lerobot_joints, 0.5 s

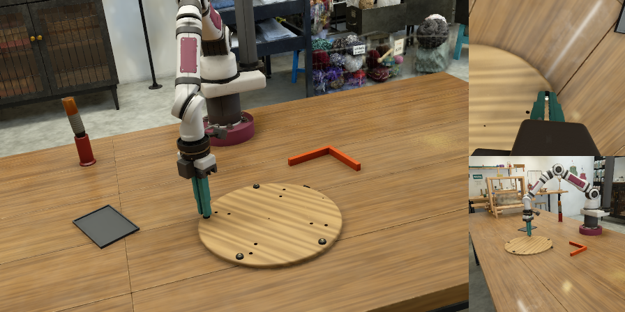R joints 20 50 86 -13 51 27, 439 -158 33, 1 1 -100, -87 -50 -1, 6. Camera 1395 -280 634, -88 19 -45, 25 96 -10
{"j1.pos": 19.8, "j2.pos": 50.4, "j3.pos": 85.8, "j4.pos": -13.3, "j5.pos": 50.8, "j6.pos": 26.6, "grip.pos": 7}

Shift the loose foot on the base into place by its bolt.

{"j1.pos": 19.9, "j2.pos": 50.7, "j3.pos": 85.0, "j4.pos": -13.5, "j5.pos": 51.5, "j6.pos": 26.3, "grip.pos": 1}
